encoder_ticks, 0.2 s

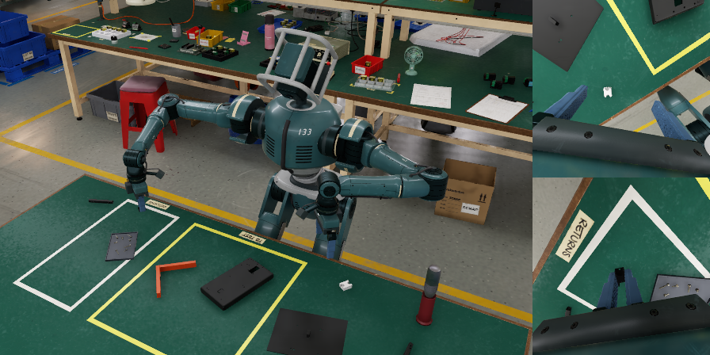R joints 82 88 -96 102 -93 76 -129, 369 -485 60, 0 0 -100, 59 81 0, 13. L joints 98 65 -93 126 -84 92 11, 360 250 172, 0 0 -100, -77 -64 0, 110. Torso joints 332. Base. Camera 1548 721 1202, -74 -42 -53, -49 87 -1
2981,3045,954,3204,988,2916,577,13,3168,2791,993,3482,1090,3094,2171,110,332,0,0,2048

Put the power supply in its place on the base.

2981,3043,956,3209,987,2917,587,0,3168,2791,993,3482,1090,3094,2171,110,332,0,0,2048
